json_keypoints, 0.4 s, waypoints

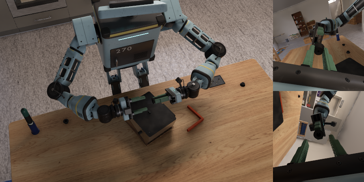R 469 -54 1060, 1 100 0, -50 0 87, 56. L 468 13 1060, 0 -100 -1, -86 0 -50, 22. Base. Camera 1318 -336 2300, -59 17 -79, 31 95 -2
{"right": {"points": [468.5, -173.8, 1059.4, 488.2, -53.9, 1026.9, 450.3, -53.8, 1092.4]}, "left": {"points": [468.2, 132.8, 1061.1, 450.0, 12.9, 1049.3, 486.5, 12.7, 1070.5]}, "base": [0.0, 0.0, 0.000]}

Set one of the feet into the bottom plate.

{"right": {"points": [467.7, -126.0, 1059.5, 487.4, -6.1, 1027.0, 449.5, -6.0, 1092.5]}, "left": {"points": [468.1, 132.8, 1061.0, 459.5, 12.9, 1055.0, 476.8, 12.8, 1065.0]}}
